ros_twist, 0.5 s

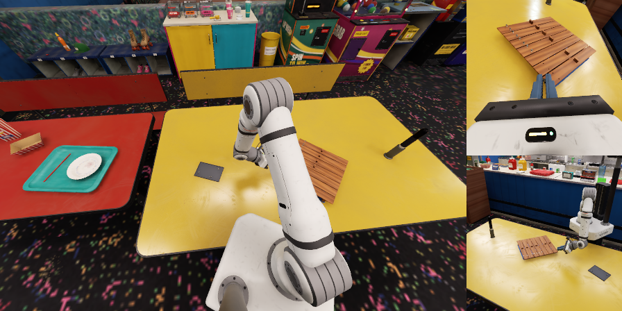R 488 139 91, 39 -76 -52, -77 -58 27, 6. Base. Head 22 55. Camera -10 178 785, 53 22 -82, 38 -92 0

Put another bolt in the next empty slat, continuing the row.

twist: {linear: {x: 0.061, y: -0.132, z: -0.035}, angular: {x: -0.09, y: -0.79, z: -0.25}}
gripper: {position: 0.000}
cmd_vel: {linear: {x: 0.000, y: 0.000}, angular: {z: 0.000}}
head: {pan: 0.00, tilt: 0.00}
